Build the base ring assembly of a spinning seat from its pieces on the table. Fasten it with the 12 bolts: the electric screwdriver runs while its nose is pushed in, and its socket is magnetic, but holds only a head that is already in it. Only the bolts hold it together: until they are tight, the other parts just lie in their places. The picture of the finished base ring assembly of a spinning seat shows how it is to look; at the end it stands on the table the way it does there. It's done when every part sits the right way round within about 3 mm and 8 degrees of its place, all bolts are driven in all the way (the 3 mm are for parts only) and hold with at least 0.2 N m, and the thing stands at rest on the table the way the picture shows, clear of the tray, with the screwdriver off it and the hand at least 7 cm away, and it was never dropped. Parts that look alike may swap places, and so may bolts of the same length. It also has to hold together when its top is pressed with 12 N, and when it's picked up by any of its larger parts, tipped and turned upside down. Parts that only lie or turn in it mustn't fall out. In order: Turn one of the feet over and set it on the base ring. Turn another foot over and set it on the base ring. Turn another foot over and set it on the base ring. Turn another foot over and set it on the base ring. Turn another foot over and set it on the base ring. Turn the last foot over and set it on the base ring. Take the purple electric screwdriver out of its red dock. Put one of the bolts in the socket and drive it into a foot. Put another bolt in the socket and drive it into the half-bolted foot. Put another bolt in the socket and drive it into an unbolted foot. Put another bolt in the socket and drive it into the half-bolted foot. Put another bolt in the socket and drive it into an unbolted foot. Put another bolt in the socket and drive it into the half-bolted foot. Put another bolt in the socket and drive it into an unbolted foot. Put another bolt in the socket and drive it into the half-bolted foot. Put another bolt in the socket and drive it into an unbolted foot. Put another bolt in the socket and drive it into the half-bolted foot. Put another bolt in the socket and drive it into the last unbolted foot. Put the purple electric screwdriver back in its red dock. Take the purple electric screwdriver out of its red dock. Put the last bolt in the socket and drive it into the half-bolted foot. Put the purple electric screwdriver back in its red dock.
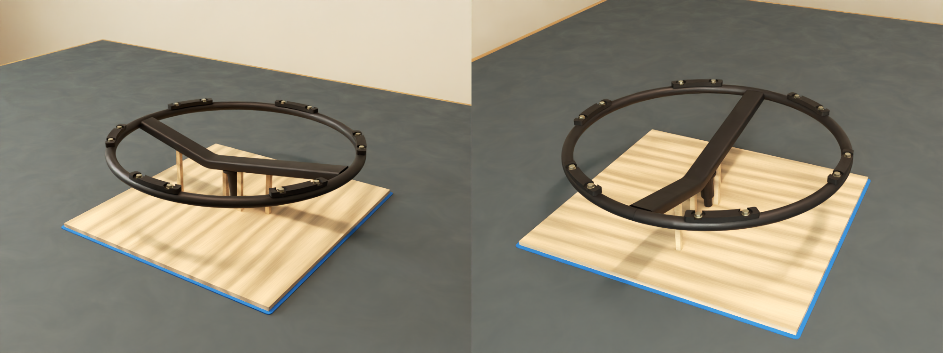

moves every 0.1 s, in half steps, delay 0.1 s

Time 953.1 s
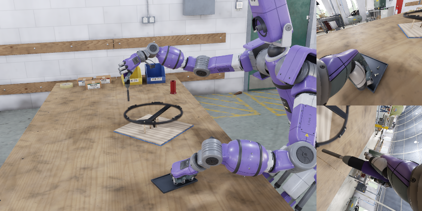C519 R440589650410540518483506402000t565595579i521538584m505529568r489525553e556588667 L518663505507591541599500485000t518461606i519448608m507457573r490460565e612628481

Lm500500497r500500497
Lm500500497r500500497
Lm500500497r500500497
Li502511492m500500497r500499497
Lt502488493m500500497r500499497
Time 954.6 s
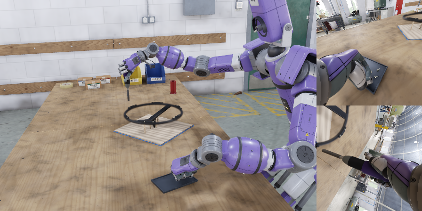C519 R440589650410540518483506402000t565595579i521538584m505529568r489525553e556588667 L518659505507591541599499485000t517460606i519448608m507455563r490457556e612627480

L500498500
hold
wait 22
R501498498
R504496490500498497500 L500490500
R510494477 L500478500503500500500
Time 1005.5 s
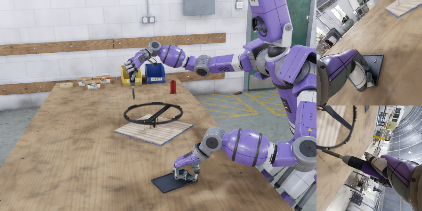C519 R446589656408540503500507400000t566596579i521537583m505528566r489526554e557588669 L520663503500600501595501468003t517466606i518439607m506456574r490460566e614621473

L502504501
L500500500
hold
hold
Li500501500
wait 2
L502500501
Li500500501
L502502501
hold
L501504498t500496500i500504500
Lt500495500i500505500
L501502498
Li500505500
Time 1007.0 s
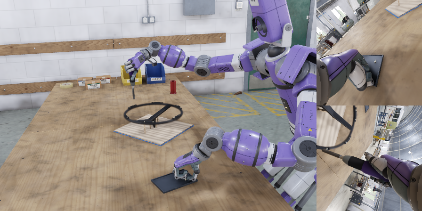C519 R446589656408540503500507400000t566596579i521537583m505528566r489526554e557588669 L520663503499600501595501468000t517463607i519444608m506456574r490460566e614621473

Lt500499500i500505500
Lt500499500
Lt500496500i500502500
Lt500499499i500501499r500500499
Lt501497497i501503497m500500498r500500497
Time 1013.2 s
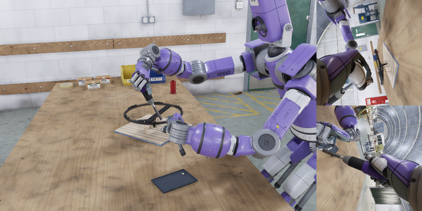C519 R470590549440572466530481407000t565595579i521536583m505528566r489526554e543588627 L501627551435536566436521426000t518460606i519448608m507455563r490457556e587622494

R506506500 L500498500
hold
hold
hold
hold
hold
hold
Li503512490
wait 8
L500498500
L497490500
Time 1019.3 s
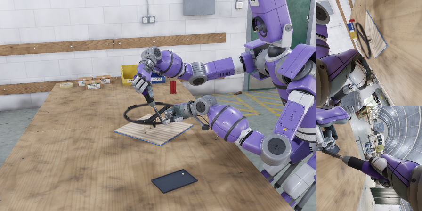C519 R471591549440572466531481407000t566595579i521536582m505528566r488526553e543589627 L499623551409540496498486401000t518459606i520450607m507455563r490457556e595625488

hold
hold
Lt501493495i501505496m500500502r500501503
R503498500 Lt500502499i500496499m500501504r500503506
Lt500507500i499490501m499501510r500501506
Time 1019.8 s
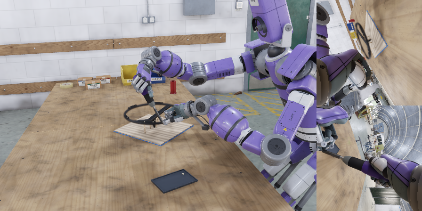C519 R471591549440572465531481407000t566595579i521536582m505528566r488525553e543589627 L499623551409540496498486401000t518459606i519449606m507456564r490459559e595625488

Lt499508501i498490502m500501506r500501506
Lt499507501i499493501m500500503r500500505
Lm500500502
L500500500t500501500
Lm500500502
Lm500500502
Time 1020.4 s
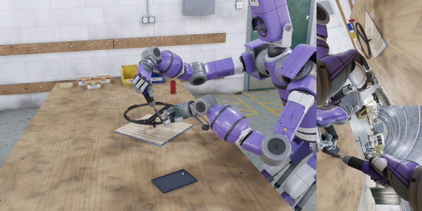C519 R471591549440572465531481407000t565595579i521536582m505528566r489525553e543589627 L499623551409540496498486401004t517467606i518439608m506457573r490459566e595625488

hold
hold
hold
hold
hold
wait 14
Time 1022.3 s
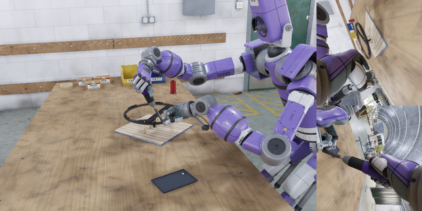C519 R471591549440572465531481407000t565595579i521536582m505528566r489525553e543589627 L499623551409540496498486401004t517467606i518439608m506457574r490459566e595625488

hold
hold
R500496500
R497492503 L507500498
R493484505 L514498499
R490478505 L523494499
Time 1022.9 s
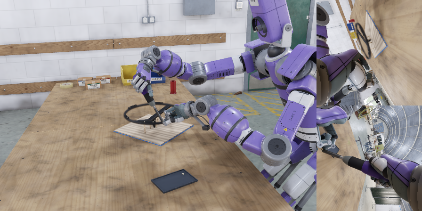C519 R471590549440572465531481407000t565595579i521536582m505528566r489525553e543589627 L500623550409540496498486401004t517467606i518439608m506457574r490459566e595625488

R489474509502500501500 L528490498503498497500t500498500i500502500
R496480529502500504500 L526486488508494488500t500495500i500505500
R503488551500498506500 L517482478515490476500
R511494576502496507500 L505476464526482464500i500505500
R513496591502496510500 L498476453532476454500i501505500
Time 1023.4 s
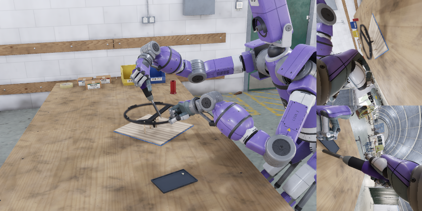C519 R470586559438570465533483407000t565595579i521536582m505528566r489525553e543588633 L505619546416554495504497400000t517462606i519444608m506457574r490459566e596623485

R516496600501496511500 L498482448534470452500t500499500i501505500
R519498605502494513500 L501492448534464452500t500498500
R519498605504494511500 L505508449531458453500t500497500
R518498604504494511500e532512576 L509520447528454456500t500496500
R517500605501496511500 L511532445524450460500t500500499
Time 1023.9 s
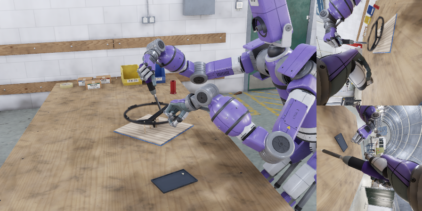C519 R473585582432564464538488408000t565595579i521536582m505528566r489525553e548593649 L507619534444583493535516408000t517460607i519448608m506457574r490459566e594620484

R518500609501496511500 L511540445523448462500t501497498i501505498m500500499r500500499
R517498611504494511500 L512548450520444465500t501493496i501509495m500500497r500500497
R514496611504494511500 L514558451519442469500t502488493i502512492
R516496610504494511500 L517568451517440472500t502488493m500500497r500500497
R517496605502494513500 L518572449515438476500t502488493m500500497r500500497
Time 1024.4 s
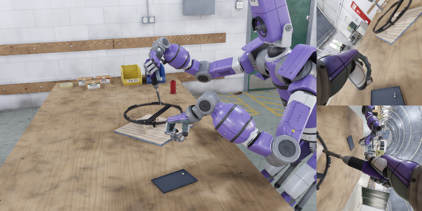C519 R477585610427556461543494410000t565595579i521536582m505528566r489526553e557596666 L511632520476597493578514439000t517459606i521450607m506457571r490459563e599624483

R517496605502496513500 L522574448515436476500m500500497
R515498601502496510500e534490543 L521568452514440478500m500500497r500500497
R514500603502496510500 L517566462510452482500m500500497r500499497
R515500601502494513500 L511560475506466487500m500500497
R518498604502494513500 L505548488m500500497r500499498
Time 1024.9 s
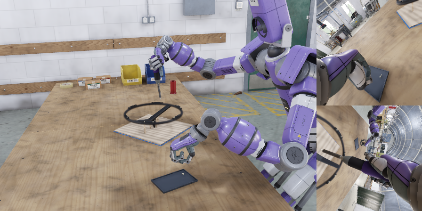C519 R482584639422546458548501412000t565595579i521536582m505528566r489526553e568595680 L517652509499600499599501487000t516459606i520450607m507456566r490459558e608631486

R518498604504496511500 L503536497501494498500r500499498
R516506588503498508500 L502518501m500499498
R511518569502498507500 Lr500499499
R507532541502498504500 Lm500499499r500499499
R504542517
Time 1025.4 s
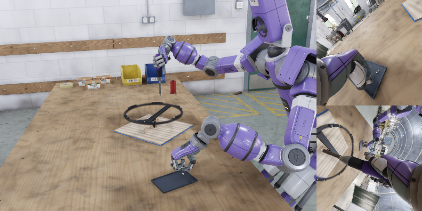C519 R485587659419540456550506414000t565595579i521536582m505528565r489526553e573593684 L517656508499600500599501490000t516459606i520450607m507455563r490457556e609633487

R502536501
R500524497
hold
hold
hold
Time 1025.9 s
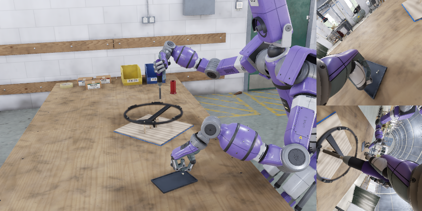C519 R485593660419540456550507414000t565595579i521536582m505528565r489526553e574596684 L517656508499600500599501490000t516459606i520450607m507455563r490457556e609633487

hold
hold
hold
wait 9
R503500500e505494504
R504504501
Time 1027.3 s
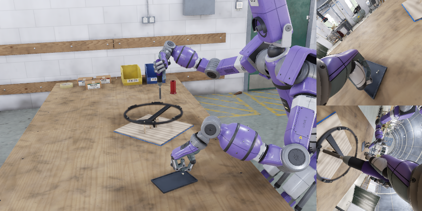C519 R485593660419540456550507414000t565595579i521536582m505528565r489526553e575596685 L517656508499600500599501490000t516459606i520450607m507455563r490457556e610633487

R504508501
R504510501
R502506501
R502504501
R501502498
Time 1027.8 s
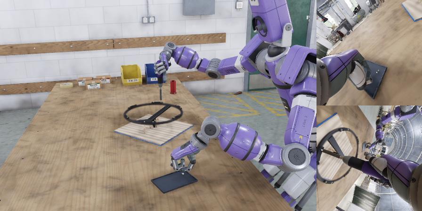C519 R486595660419540456550507414000t565595579i521536582m505528565r489526553e576596685 L517656508499600500599501490000t516459606i520450607m507455563r490457556e610632487

R503502500
R503502500
hold
R498500499
R498500499
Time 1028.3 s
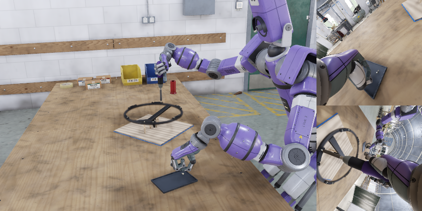C519 R486596660419540456550507414000t565595579i521536582m505528565r489526553e576597685 L517656508499600500599501490000t516459606i520450607m507455563r490457556e610632487

hold
hold
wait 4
R502500501
R502502501
hold
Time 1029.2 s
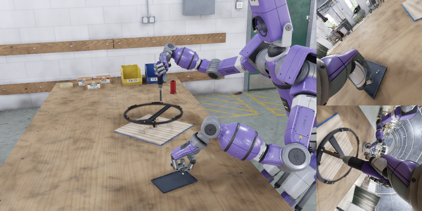C519 R486596660419540456550507414000t565595579i521536582m505528565r489526553e576597685 L517656508499600500599501490000t516459606i520450607m507455563r490457556e610632487

hold
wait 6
R500500500
R499502502
hold
R500500500
